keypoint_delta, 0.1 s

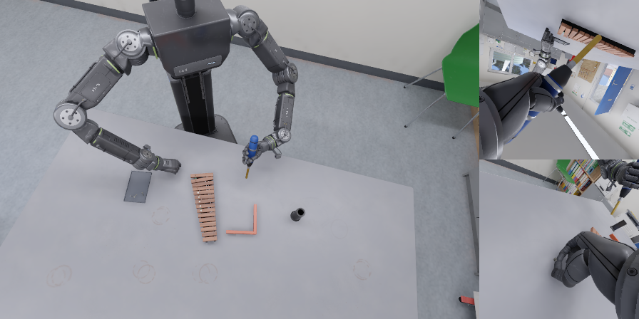R -259 1140 442, 0 100 2, 99 0 16, 0, tips 15 34 90, 16 45 91, 6 37 55, -8 35 49, -18 34 44. L 88 935 397, -31 -38 -87, 93 -29 -21, 0, tips 14 -48 101, 18 -59 104, 4 -34 103, -10 -49 102, -23 -48 90. Base. Camera 1137, 5 92 40, 100 -5 0

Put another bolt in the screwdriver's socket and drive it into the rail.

R501501489496498522496498522t501503498i501497498m500500501r500500500l500500500 L500499500499501499499501499t498488494i500503500m500505497l500500500 B500500500
